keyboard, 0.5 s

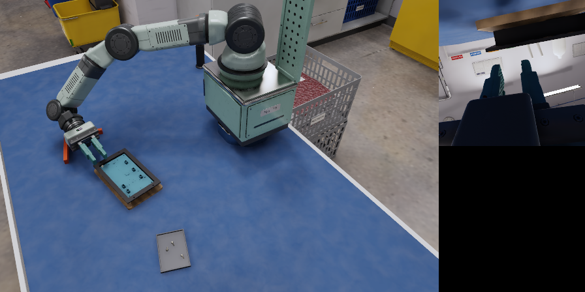R -383 775 766, 66 29 -70, 73 -1 69, 26. Camera 1602, 0 69 72, 100 0 0

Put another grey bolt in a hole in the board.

> d7 r14 s8
